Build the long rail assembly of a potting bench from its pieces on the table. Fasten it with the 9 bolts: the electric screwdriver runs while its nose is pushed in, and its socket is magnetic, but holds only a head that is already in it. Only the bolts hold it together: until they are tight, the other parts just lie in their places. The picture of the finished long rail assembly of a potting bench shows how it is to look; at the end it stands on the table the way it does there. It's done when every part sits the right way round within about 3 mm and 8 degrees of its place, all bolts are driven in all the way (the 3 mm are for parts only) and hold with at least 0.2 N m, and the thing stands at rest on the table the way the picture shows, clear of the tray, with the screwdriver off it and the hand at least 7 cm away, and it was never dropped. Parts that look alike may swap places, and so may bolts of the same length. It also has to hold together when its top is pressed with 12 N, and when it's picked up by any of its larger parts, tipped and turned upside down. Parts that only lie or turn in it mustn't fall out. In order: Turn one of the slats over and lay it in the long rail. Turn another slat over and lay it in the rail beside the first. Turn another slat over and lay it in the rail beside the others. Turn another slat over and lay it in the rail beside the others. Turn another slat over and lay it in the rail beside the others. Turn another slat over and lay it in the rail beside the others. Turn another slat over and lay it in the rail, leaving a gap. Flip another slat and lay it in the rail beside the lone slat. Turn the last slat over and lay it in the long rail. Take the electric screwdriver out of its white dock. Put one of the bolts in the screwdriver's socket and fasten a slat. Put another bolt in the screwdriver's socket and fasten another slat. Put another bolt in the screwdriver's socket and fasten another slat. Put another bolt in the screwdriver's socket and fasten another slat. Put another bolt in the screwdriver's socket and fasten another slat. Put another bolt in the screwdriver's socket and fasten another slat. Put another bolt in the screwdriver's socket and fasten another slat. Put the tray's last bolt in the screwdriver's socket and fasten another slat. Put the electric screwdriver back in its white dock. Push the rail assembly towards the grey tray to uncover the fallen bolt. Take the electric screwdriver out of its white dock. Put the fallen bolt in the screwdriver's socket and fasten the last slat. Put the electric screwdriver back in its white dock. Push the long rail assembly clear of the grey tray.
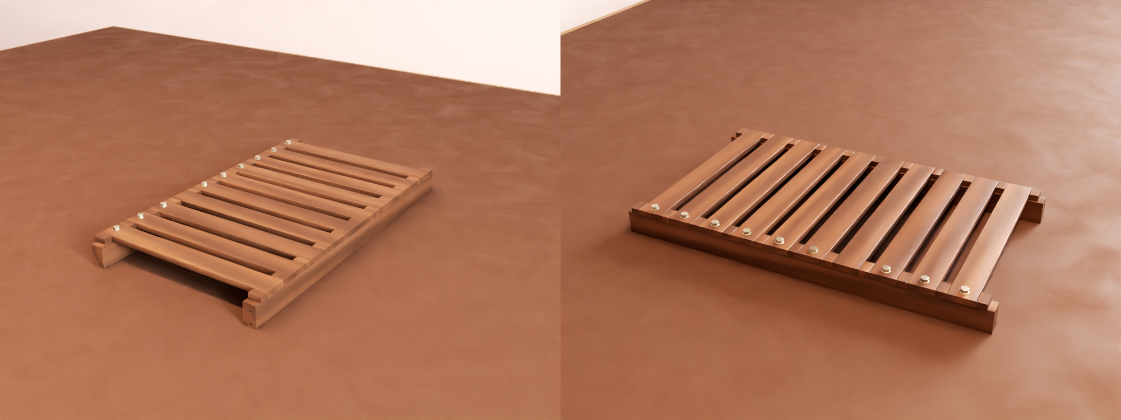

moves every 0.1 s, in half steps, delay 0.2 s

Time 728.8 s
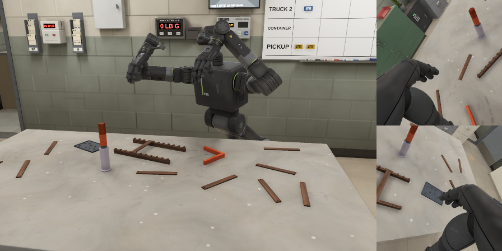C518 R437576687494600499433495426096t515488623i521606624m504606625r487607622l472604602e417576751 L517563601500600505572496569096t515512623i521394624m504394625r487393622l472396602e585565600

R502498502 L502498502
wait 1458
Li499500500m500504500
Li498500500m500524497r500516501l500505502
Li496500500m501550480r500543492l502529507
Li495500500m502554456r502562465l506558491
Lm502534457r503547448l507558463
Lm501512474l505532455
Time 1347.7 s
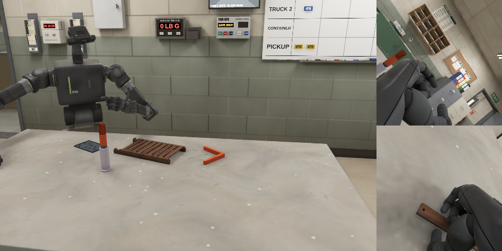C518 R270656584505600495594494466018t516524606i517570607m506544574r490540566l479539560e239603665 L384596652413468463453530583018t517477606i517430608m507456574r490460566l479461559e434644764

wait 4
Ri500501502
Rt500499501
hold
hold
Rt500501500i500500501 L500498502
R500500504t500503499i500497499m500500499r500500499l500500499 L498498500
Rt500506498i500495498m500500497r500500497l500500497 L496498500
Rt500507498i501493498 L494498499
Rt501506499m500500497r500500497l501500497 L492498499
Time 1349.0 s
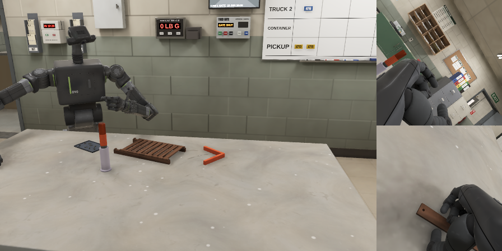C518 R270656584505600495594494466017t517525606i517569607m506544574r490540566l479539560e239603665 L384596652413468463453530583018t517477606i517430608m507456574r490460566l479461559e434644763

Rt501504499i501496499m500500497r500500497l501501498 L490498499
Rt501504500m500500497l501501498 L490498499
Rt500504499i500496499m500500497r500500497l500500498 L488498499
Rt500505499i500495499m500500497l500500498 L486496496
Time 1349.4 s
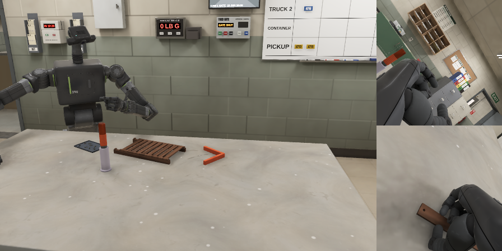C518 R270656584505600495594494466008t517531605i518564606m506544570r490540562l479540556e239603665 L382596651413468463453530583018t517477606i517430608m507456574r490460566l479461559e433644762

Ri501494499m500500497r500501497l500500498 L482496496
Rt501505498m500500497r500501497l500501498 L483498494
R500496502t501506498i501493498l500501498 L481498494
R500496502m500501498r500501498 L481496492
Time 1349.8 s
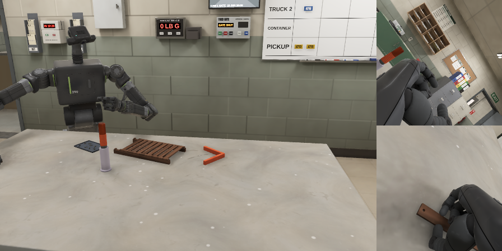C518 R270656584505600495594494466007t517531605i518563607m506544566r490541559l479540553e239603665 L379596650413468463453530583018t517477606i517430608m507456574r490460566l479461559e434643760

R500494502l500501499 L477496493
R500492502r500501499 L477498493
R502490502r499501499 L477498493
R504482502500500500500t500507497 L479498493
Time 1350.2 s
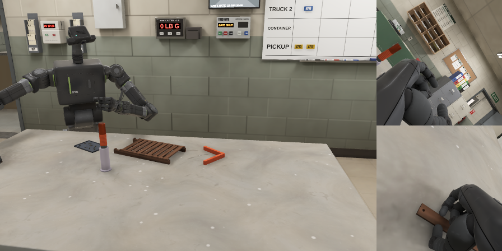C518 R270656584504600495594494466008t518531606i518563607m506545563r490542556l479541551e239603665 L375596648413468463453530583018t517477606i517430608m507456574r490460566l479461559e434642757

R506466503 L479496493
R513446510504502496500r500501500 L478498495
R527426523509506489500e483476504 L476496495
R542418537514508482500 L477496493
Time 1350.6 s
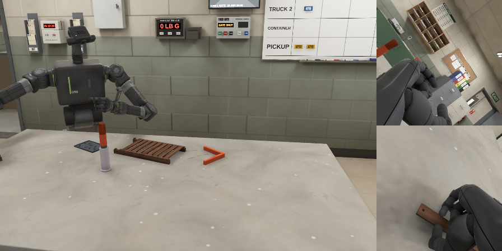C518 R270652584505600495594494466008t518531606i518563607m506545563r489543556l478542551e238602665 L370596645413468463453530583018t517477606i517430608m507456574r490460566l479461559e433641753

R553424546519510476500 L479496493
R561434549521512472500 L479498493
R565440548521514472500 L479498493
R563442548521514472500 L479498493
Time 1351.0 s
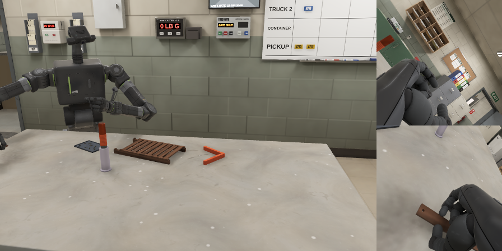C518 R278638591516599504591487460008t518531606i518563607m506545563r490543556l478542551e234598667 L365595644413468463454530583018t517477606i517430608m507456574r490460566l479461559e432640749

R565442548524514471500e482498512 L479498493
R565442548524512471500 L477498493
R567442550521512472500 L477496493
R566444552521514472500 L479496493
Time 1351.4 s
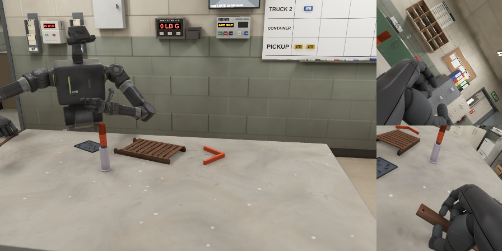C518 R293627602536592517582477448008t518531606i518563607m506545563r490543556l478542551e230598670 L360595642413468463453530583018t517477606i517430608m507456574r490460566l479461559e431639746

R564446554521514472500 L479496493
R564446554522512470500 L481494494
R564442552522512470500 L483492494
R566442552524514471500e491496507 L483494494
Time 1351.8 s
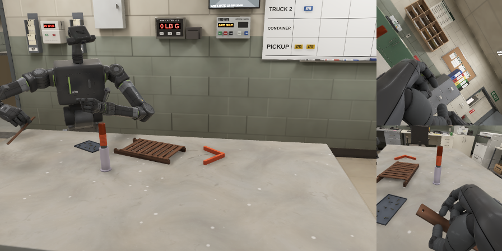C518 R308616614556579526572471437007t518531606i518563607m506545563r490543556l478542551e226599673 L355595640413468463453530583018t517477606i517430608m507456574r490460566l479461559e429639742

R567440548521514472500 L483492494
R567442548521514472500 L487492494
R568444552521512472500 L488494497
R566446554521512472500 L490494497
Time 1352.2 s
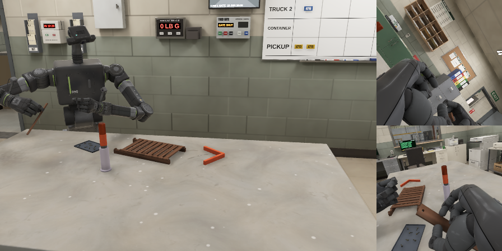C518 R323605625573561531559468425007t518531606i518563607m506545563r490543556l478542551e224599674 L351594638413468463453530583018t517477606i517430608m507456574r490460566l479461559e428637738

R566446554521514472500 L492494497
R560450551519512474500t500506497e505480491 L494496499
R546460540514510480500 L496498502
R527474525510506487500
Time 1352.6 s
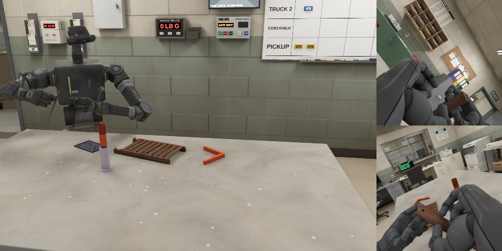C518 R339593637586540532545471416007t518531606i518563607m506545563r490543556l478542551e225598674 L349593636413468463453530583018t517477606i517430608m507456574r490460566l479461559e427636735

R513488514
R504496504502500498500
R502496502 L500496502
hold
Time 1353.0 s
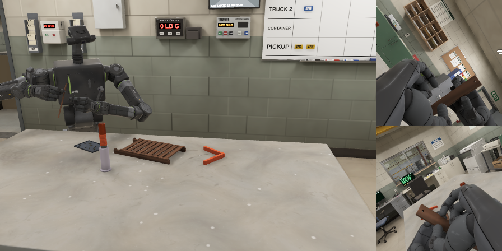C518 R346587643591529530538473412007t517531606i518563607m506545563r490543556l478542551e225594672 L348593636413468463453530583018t517477606i517430608m507456574r490460566l479461559e427636735

hold
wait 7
Ri501493496
hold
hold
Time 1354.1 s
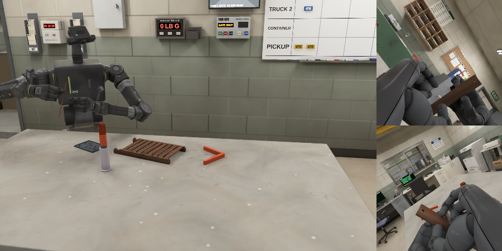C518 R346587643591528530538473412007t517531606i518563607m506545563r490543556l478542551e226594672 L348593636413468463453530583018t517477606i517430608m507456574r490460566l479461559e427636735

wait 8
L496498500500500502500
L487496494497502506500
Rt499506498 L479494491497504508500
L477492491497504508500
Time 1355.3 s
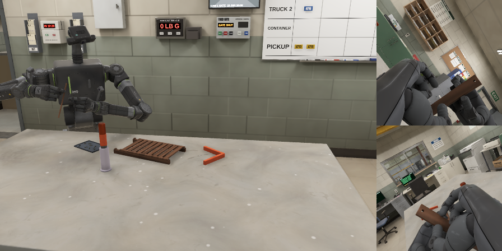C518 R346587643591528530538473412007t517531606i518563607m506545563r490543556l478542551e225594672 L348593636413468463453529583018t517477606i517430608m507456574r490460566l479461559e426636735

L479490493497504506500
Rt500506497 L481490494
Ri501494497 L485490494
L488492497
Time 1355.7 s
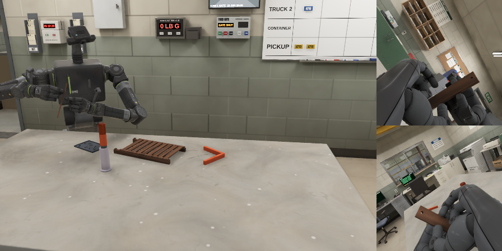C518 R346587642591528530538473412007t516531607i518562607m506545563r490543556l478542551e225594672 L343591634414463466454529584018t517477606i517430608m507456574r490460566l479461559e418640732

L494496499
L498496502
Rt501507497
hold
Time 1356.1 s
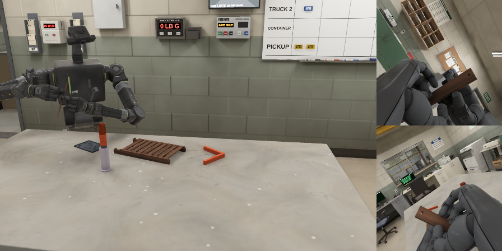C518 R346587642591528530538473412007t516531607i518562607m506545563r490543556l478542551e226594672 L340590633414463466454529584018t517477606i517430608m507456574r490460566l479461559e417640730

hold
hold
hold
hold
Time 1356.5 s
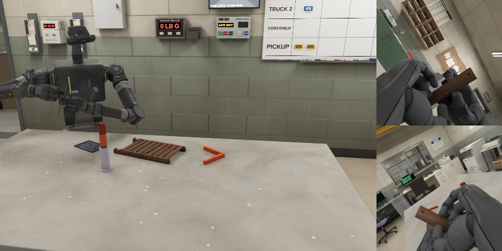C518 R346587643591528530538473412007t517531607i518562607m506545563r490543556l478542551e226594672 L340590633414463466454529584018t517477606i517430608m507456574r490460566l479461559e417639730

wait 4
Ri501494498
hold
hold
Rt501507496i501494497
hold
hold
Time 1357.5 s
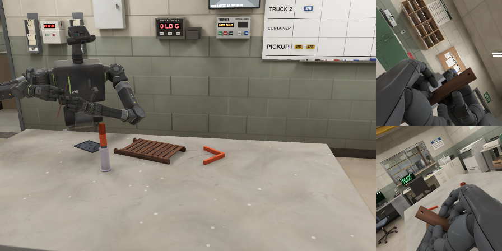C518 R346587643591528530538473412007t517531607i518562607m506545563r490543556l478542551e226594672 L340590633414463466454529584018t517477606i517430608m507456574r490460566l479461559e417639730

hold
hold
Lt500495500i500505500
hold
Li500505500
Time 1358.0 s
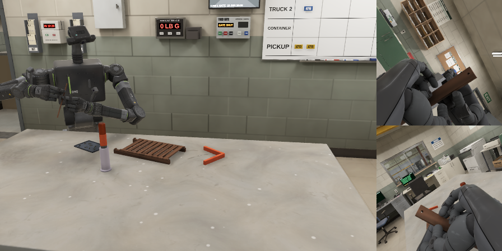C518 R346587643591528530538473412007t517531606i518563607m506545563r490543556l478542551e226594672 L340590633414463466454529584018t517477606i517430608m507456574r490460566l479461559e417639730

Li501505500
Lt501499500i501505500
Lt500498500i500503500
Lt500497500i499499500
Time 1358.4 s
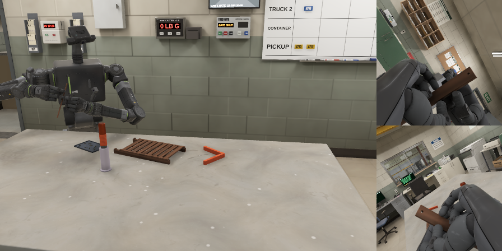C518 R346587643591528530538473412007t517531606i518563607m506545563r490543556l478542551e226594672 L340590633414463466454529584011t517472606i518436608m507456574r490460566l479461559e417639730

Lt500500499i500502499
Lt500498499i501505498m500500499r500500499l500500499
Lt500496498i501508497m500500497r500500497l500500497
Li501506497
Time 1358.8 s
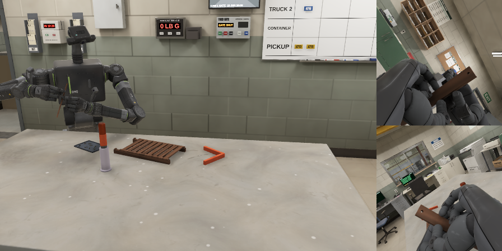C518 R346587643591528530538473412007t517531606i518563607m506545563r490543556l478542551e225594672 L340590633414463466454529584009t517470607i518437608m507456574r490460566l479461559e417639730

Lt501495498i501507497m500500497r500500497l501500497
Rt499506497 Lm500500497r500500497l501499498
Lm500500497l501499498
Lm500500497r500500497l500500498
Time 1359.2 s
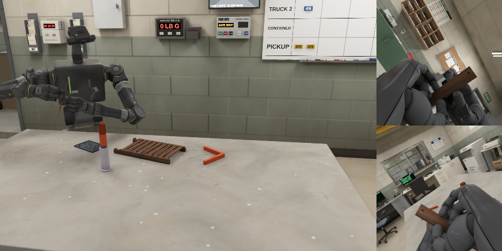C518 R346587643591528530538473412007t518531606i518563607m506545563r490543556l478542551e225594672 L340590633414463466454529584007t517470606i518439608m507456571r490460563l479461556e417639730

Lt500496498m500500497l500500498
Lm500500497r500499497l500500498
Lm500500497l500499498
Lm500500497
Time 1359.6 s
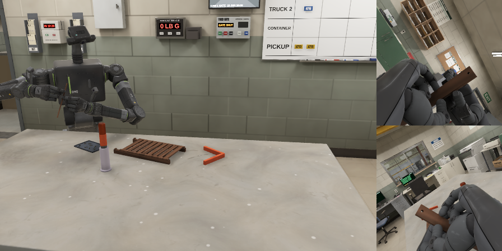C518 R346587643591528530538473412007t518531606i518563607m506545563r490543556l478542551e225594672 L340590633414463466454529584007t518469606i518438608m507456567r490460559l479460553e417639730

Lm500499498r499499498
Ll500499499
Lr499499499
Lr500499499l500499500
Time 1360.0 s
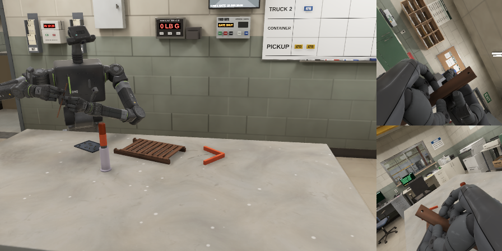C518 R346587643591528530538473412007t518531606i518563607m506545563r490543556l478542551e226594672 L340590633414463466454529584007t518469606i518438608m507455563r490458556l479459551e417640730

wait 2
Lr500499500
Lt500497499i501506498
Lt500499499i500503499
Lt500501500i500500499r500501500
Li500499500
Lt500502500i500499500
Lt500503501i500498500
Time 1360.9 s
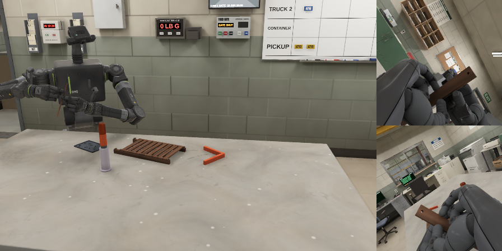C518 R346587643591528530538473412007t517531606i518563607m506545563r490543556l478542551e225594672 L340590633414463466454529584008t518469606i518437608m507455563r490457556l478458551e417640730

Lt500505500i500495499m500500501
Lt499506501i499492499m500501505r500501504l500500503
Lt499504499i499494499m500502507l500501504
Li499498500m500501507r500501507l501503504
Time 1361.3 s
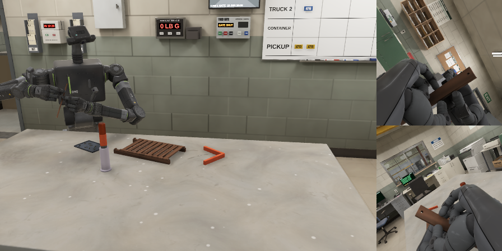C518 R346587643591528530538473412007t517531606i518563607m506545563r490543556l478542551e225594672 L340590633414463466454529584013t518473607i518434608m507455563r490458556l478458551e417639730

Lm499500506r500501505l501502504
Lr500501505l500500503
Lr500500502l500500503
Lm500500501r500500502
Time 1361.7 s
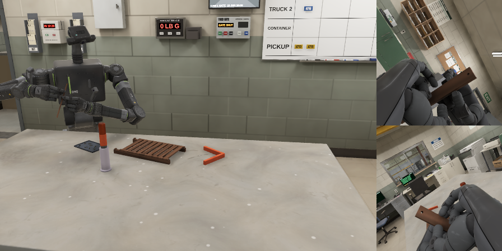C518 R346587643591528530538473412007t517531606i518563607m506545563r490543556l478542551e226594672 L340590633414463466454529584019t517477606i517429608m507457572r490460563l479461556e417639730

hold
Ll500500501
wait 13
L500496502498502502500
L498494502492508503500
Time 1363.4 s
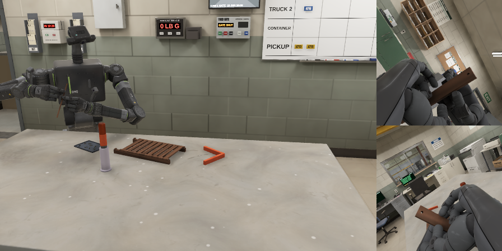C518 R346587643591528530538473412007t517531606i518563607m506545563r490543556l478542551e226594672 L340590633414463466454529584019t517477606i517429608m506457574r490460566l479461560e417639730

L500496500489510505500
hold
hold
L504498504500500500500
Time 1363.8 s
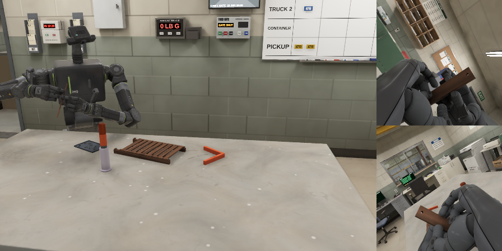C518 R346587643591528530538473412007t517531606i518563607m506545563r490543556l478542551e226594672 L339590633413460472458532585019t517477606i517429608m506457574r490460566l479461560e407646732

Lt501496500i501505500
Lt501495500
L500496502i501505500
Li500505500
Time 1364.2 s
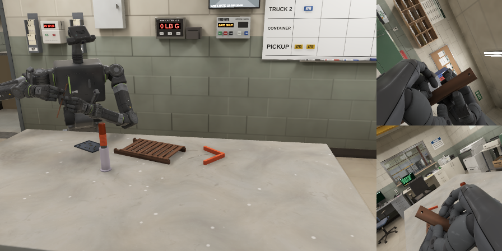C518 R346587643591528530538473412007t517531606i518563607m506545563r490543556l478542551e226594672 L340590633413459472458532585018t517476606i517431608m506457574r490460566l479461560e405648733

Lt500499500i500505500
Lt500498500i500505500
Lt500497500i500500499
Lt500496500i500499499
